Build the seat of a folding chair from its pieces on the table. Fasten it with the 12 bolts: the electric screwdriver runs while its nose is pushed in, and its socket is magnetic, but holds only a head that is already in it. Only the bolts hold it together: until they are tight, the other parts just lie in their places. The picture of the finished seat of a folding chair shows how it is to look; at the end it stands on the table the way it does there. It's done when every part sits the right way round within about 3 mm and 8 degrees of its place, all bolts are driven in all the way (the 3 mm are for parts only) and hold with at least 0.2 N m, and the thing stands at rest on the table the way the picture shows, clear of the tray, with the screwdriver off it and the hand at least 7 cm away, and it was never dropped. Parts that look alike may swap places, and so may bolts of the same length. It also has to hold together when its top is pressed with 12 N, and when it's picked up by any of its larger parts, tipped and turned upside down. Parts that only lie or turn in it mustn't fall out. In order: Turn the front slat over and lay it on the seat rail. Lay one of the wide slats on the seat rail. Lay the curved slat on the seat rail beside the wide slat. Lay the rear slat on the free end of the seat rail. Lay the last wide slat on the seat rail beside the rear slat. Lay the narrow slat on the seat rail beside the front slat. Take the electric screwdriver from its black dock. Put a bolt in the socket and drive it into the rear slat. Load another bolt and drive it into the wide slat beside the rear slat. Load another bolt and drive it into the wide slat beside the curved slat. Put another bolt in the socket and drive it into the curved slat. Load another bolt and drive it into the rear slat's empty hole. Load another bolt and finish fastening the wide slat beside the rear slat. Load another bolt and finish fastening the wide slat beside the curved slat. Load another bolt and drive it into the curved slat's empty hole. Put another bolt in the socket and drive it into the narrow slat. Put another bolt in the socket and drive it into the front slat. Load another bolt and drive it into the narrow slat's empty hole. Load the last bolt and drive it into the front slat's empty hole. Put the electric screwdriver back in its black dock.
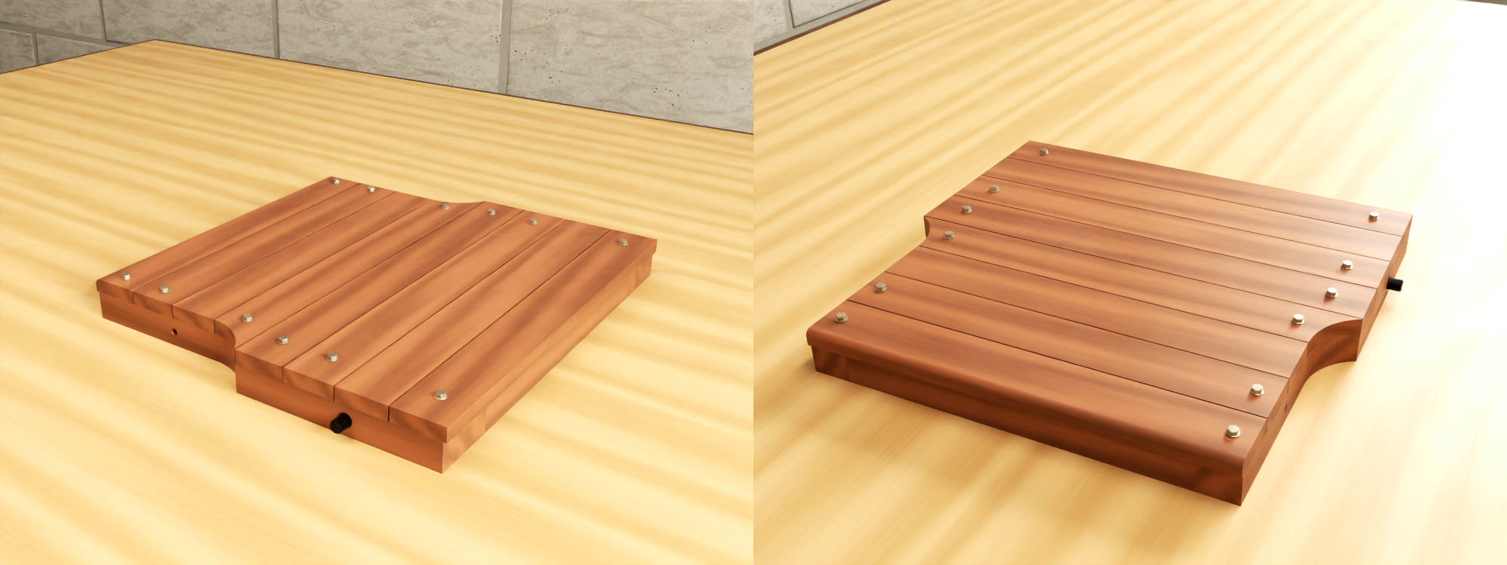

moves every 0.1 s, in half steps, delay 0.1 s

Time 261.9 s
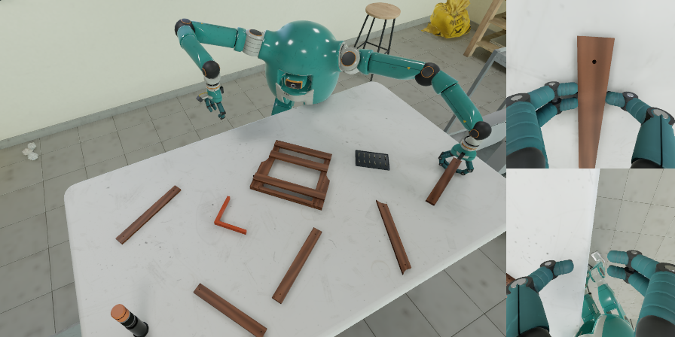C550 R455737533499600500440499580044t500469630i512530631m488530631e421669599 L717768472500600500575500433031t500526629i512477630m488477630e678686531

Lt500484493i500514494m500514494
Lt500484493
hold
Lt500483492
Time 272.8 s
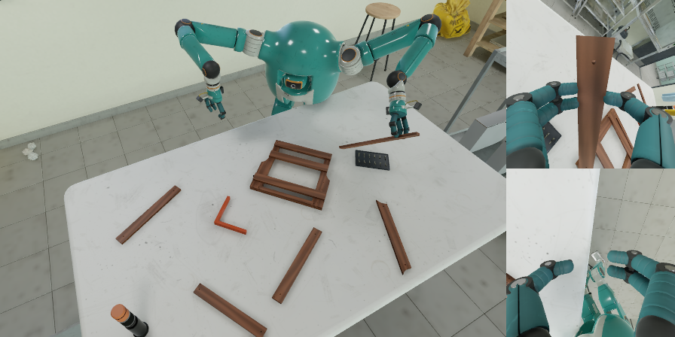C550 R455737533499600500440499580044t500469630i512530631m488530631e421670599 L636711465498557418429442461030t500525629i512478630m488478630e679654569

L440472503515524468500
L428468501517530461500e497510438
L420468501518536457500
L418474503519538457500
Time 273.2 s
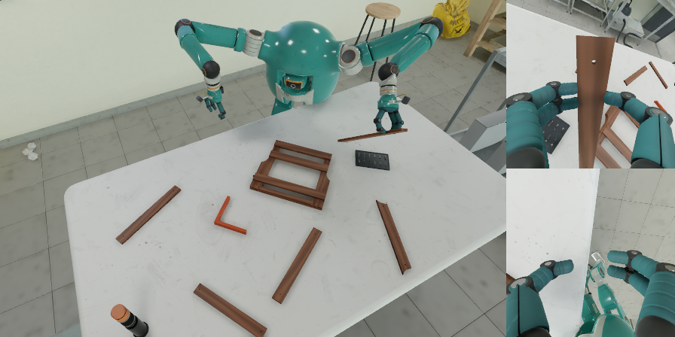C550 R455737533499600500440499580044t500469630i512530631m488530631e421669599 L621705465499567426409469473030t500525629i512478630m488478630e678656556

L417478505519540459500
L420484501518540463500e473612349
L422490500518540463500e445608349
L418494501516542463500
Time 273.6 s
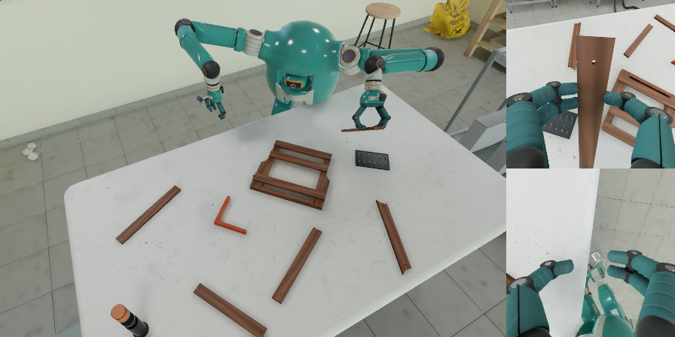C550 R455737533499600500440499580044t500469630i512530631m488530631e421669599 L604702466499578437400499500030t500525629i512478630m488478630e673676526

L413498504518544463500e406546388
L411504503520546465500e408508417
Re500504500 L414514502519546467500e417480441
L416522502519548469500e423468457
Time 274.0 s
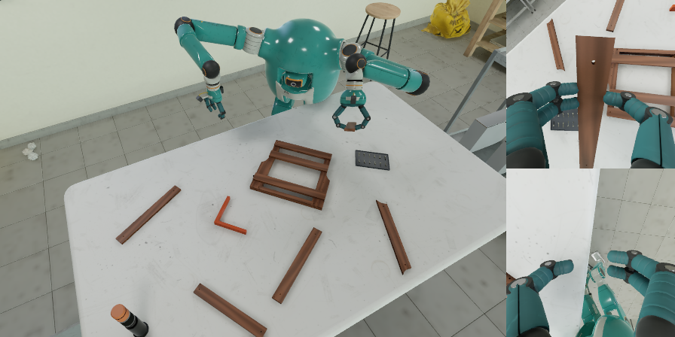C550 R455737533499600500440500580044t500469630i512530631m488530631e421668599 L585703467501586449409522535030t500525629i512478630m488478630e654680507

Re500516502 L415526504521550470500e425474461
L415522504520550476500e425468469
L419544507522550474500e423492469
Re502500502 L416536502519552480500
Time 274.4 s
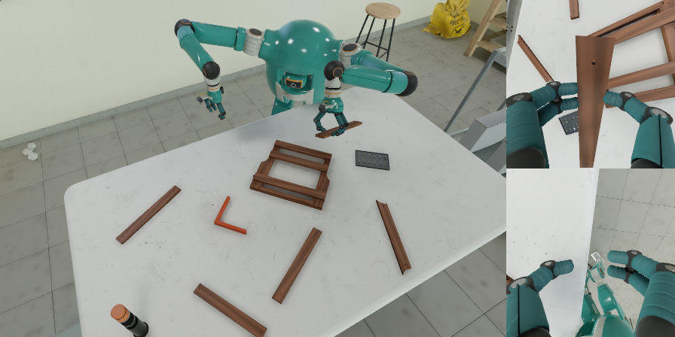C550 R455737533499600500440500580044t500469630i512530631m488530631e421668599 L567710468503592462435531569030t500525629i512478630m488478630e637675500

L418554501521552480500e420518472
L420556501522552482500
L420552503519552486500
L425570504521552486500
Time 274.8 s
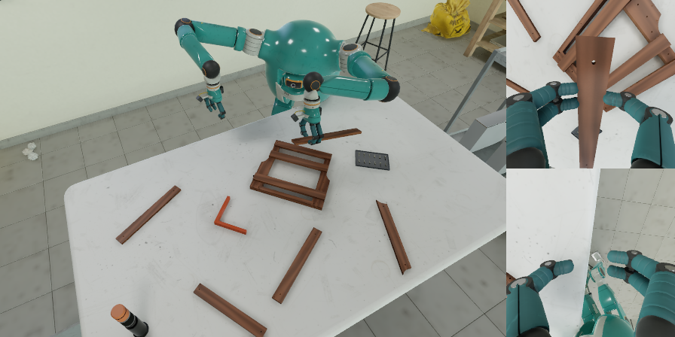C550 R455737533499600500440499580044t500469630i512530631m488530631e421669599 L549722469504597476471524593030t500525629i512478630m488478630e619680494

L426568500519552488500
L428570501519550490500
L430572503518548492500
L432568502518544494500
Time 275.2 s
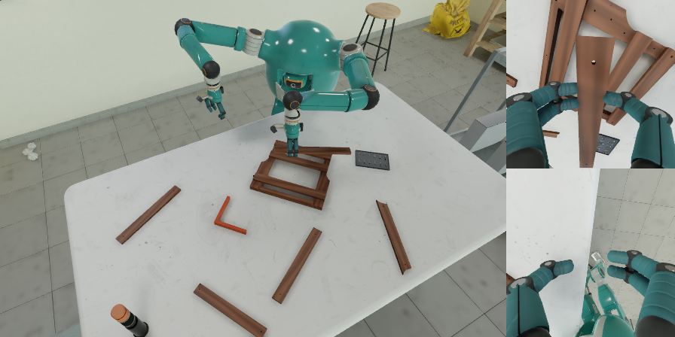C550 R455737533499600500440499580044t500469630i512530631m488530631e421669599 L533737469506599489509510599030t500525629i512478630m488478630e602687493

L438564501515540495500
L453558502511532496500
L469550501509522498500
L482534500504512499500
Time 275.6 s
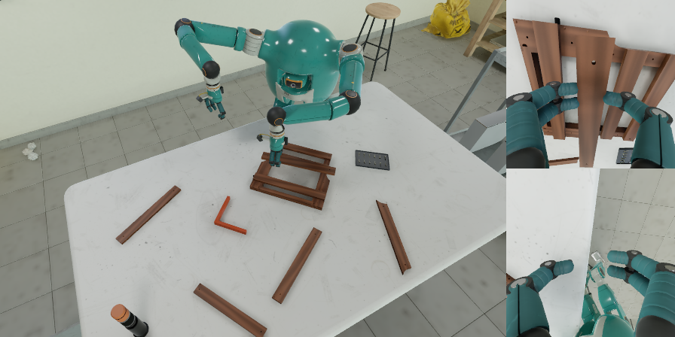C550 R455737533499600500440499580044t500469630i512530631m488530631e421669599 L523749470507600497531500595030t500525629i512478630m488478630e591693495

L490520500500506500500
hold
hold
hold
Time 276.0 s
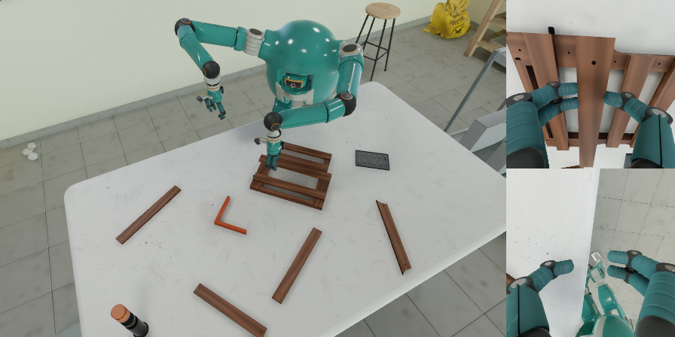C550 R455737533499600500440499580044t500469630i512530631m488530631e421669599 L521753470507600498535499594030t500525629i512478630m488478630e588695496

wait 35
Li500513496
hold
hold
Li500513495
hold
hold
hold
hold
hold
hold
hold
hold
hold
hold
hold
hold
L500502500
L500508500
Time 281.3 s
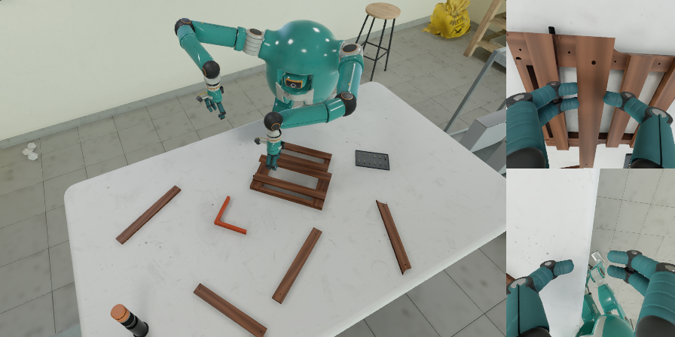C550 R455737533499600500440499580044t500469630i512530631m488530631e421669599 L521753470507600498535499594030t500525629i512478630m488478630e588695496

L500516500
L500524500500500498500
L500530500498500498500
L502532500498500500500
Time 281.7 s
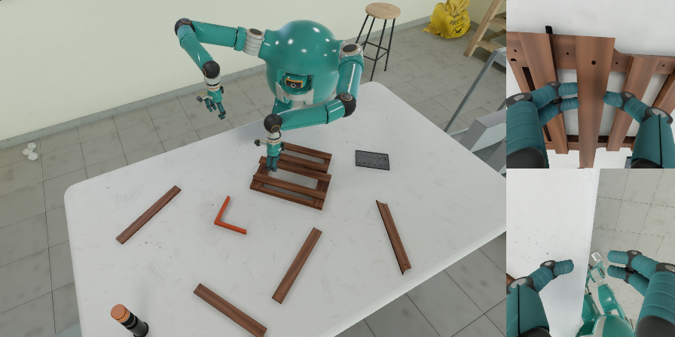C550 R455737533499600500440499580044t500469630i512530631m488530631e421669599 L521757470508600498535499594030t500525629i512478630m488478630e587698496

L502528502500500502500
L500518500501500504500
L500510500
L500504500502500502500
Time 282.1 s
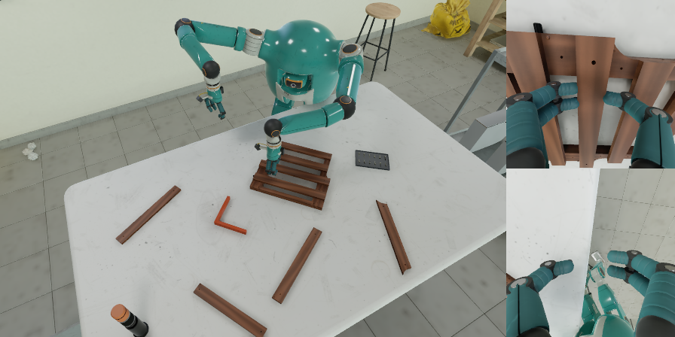C550 R455737533499600500440499580044t500469630i512530631m488530631e421669599 L521762470506600498535500594030t500525629i512478630m488478630e588700496

L500502500
L500500498500500502500
hold
hold
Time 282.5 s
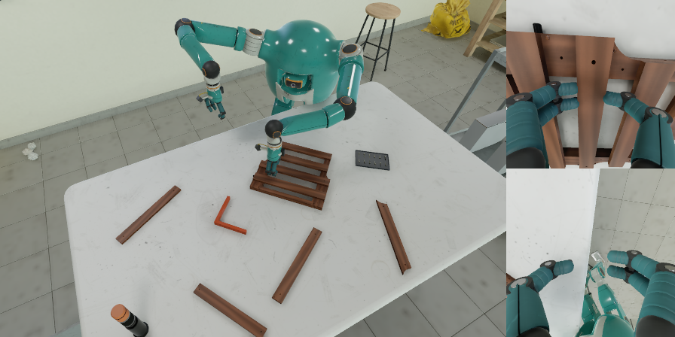C550 R455737533499600500440499580044t500469630i512530631m488530631e421669599 L521763470505600498535500594030t500525629i512478630m488478630e589701496

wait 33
Li500513494
hold
hold
hold
hold
hold
hold
Lm500514494
hold
hold
hold
hold
Lt500487494i500510496m500511496
Lt500495498i500504499m500504499
Lt500501500i500499500m500499500
Lt500502500i500498500m500498500
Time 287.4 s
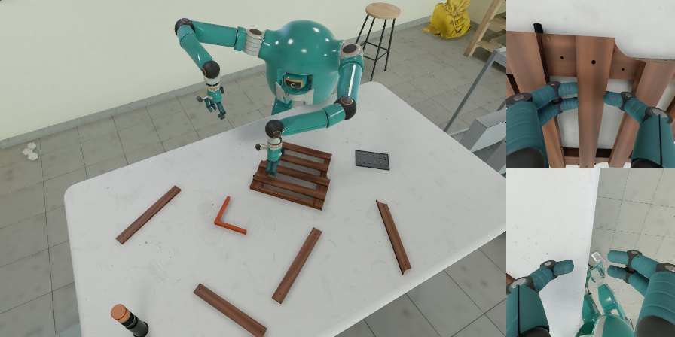C550 R455737533499600500440499580044t500469630i512530631m488530631e421669599 L521763470505600498535500594032t500526630i512477631m488477631e589701496

Lt500503500i500497500m500497500
Lt500504500i500496499m500496499
Lt500505501i500495500m500495500
Lt500502500m500496500
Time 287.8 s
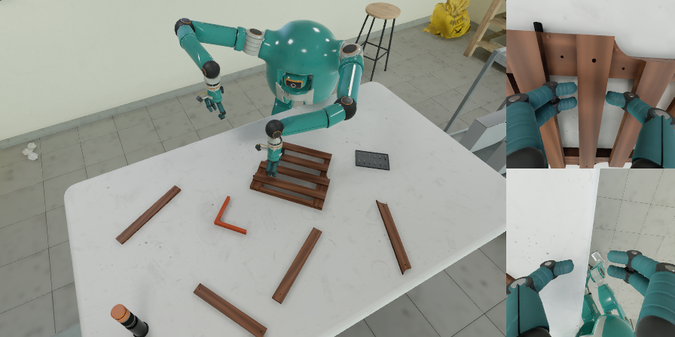C550 R455737533499600500440499580044t500469630i512530631m488530631e421669599 L521763470505600498535500594039t500530630i512473630m488473631e589701496

hold
hold
hold
hold
hold
hold
hold
hold
L500502500
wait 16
Lt500500499
hold
hold
hold
Lt500500501
hold
hold
hold
hold
Lt500501501
hold
hold
hold
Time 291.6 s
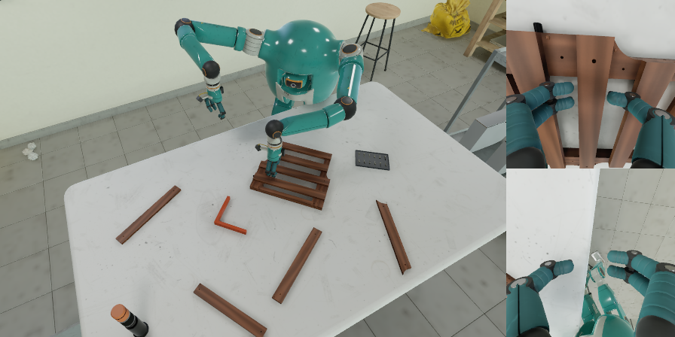C550 R455737533499600500440499580044t500469630i512530631m488530631e421669599 L521763470505600499535500594043t500531630i512471631m488470631e589701496

hold
hold
hold
hold
hold
hold
hold
hold
hold
hold
Lt500501501
hold
hold
hold
hold
hold
hold
Lt500502500
hold
hold
hold
hold
hold
hold
hold
hold
hold
hold
hold
hold
hold
hold
hold
hold
hold
hold
hold
hold
Lt500501500
hold
hold
hold
hold
hold
hold
hold
hold
hold
Lt500502501
hold
hold
hold
L500500502
hold
hold
hold
hold
hold
hold
hold
Lt500502500
hold
hold
hold
hold
hold
hold
hold
hold
hold
hold
hold
hold
hold
hold
hold
hold
hold
hold
hold
hold
Lt500501501
hold
hold
hold
hold
Lt500502500
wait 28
Lt500501500
hold
hold
hold
Lt500502500
hold
hold
hold
hold
hold
hold
hold
hold
hold
hold
hold
hold
Lt500501501
hold
hold
hold
hold
hold
hold
hold
hold
hold
hold
hold
L500500500
L500496500
L500488500
L500472500t500501500
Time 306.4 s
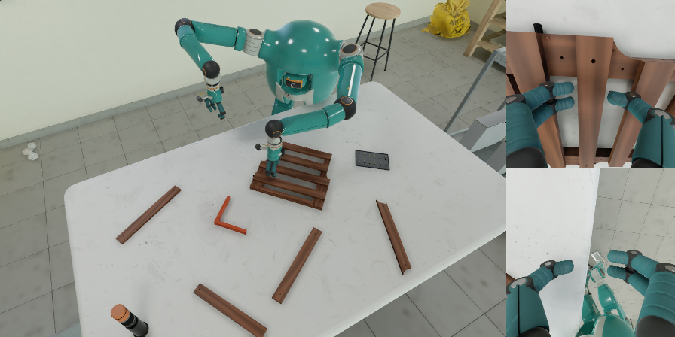C550 R455737533499600500440499580044t500469630i512530631m488530631e421669599 L521762470505600499536500593044t500531631i512471631m488470631e589700496

L504458501t500499499
L513448499500496500500
L526446495500490500500t500501499i500499500m500499500
L545450491500482500500
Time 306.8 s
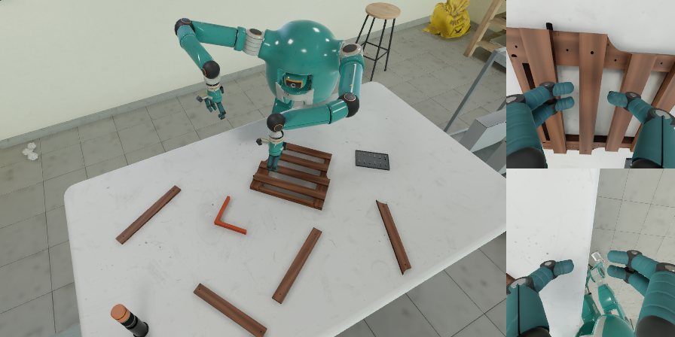C550 R455737533499600500440499580044t500469630i512530631m488530631e421669599 L524751470505600498532500595044t500531630i512470631m488470631e592695495

L566460488500476500500t500501500i500499500m500499500
L585472484500470502500i500499500
L596482484500464502500
L598486482500462500500
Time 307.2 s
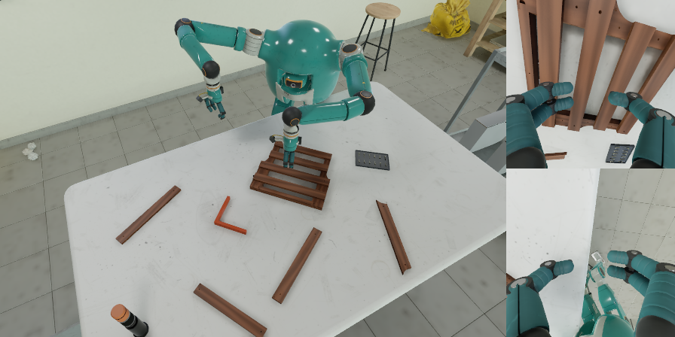C550 R455737533499600500440499580044t500469630i512530631m488530631e421669599 L539745467504600498514501599046t500532630i512469631m488470631e604692493

L598490482500462500500
L600490483500464502500
L602490481500464502500
L601488479500462500500
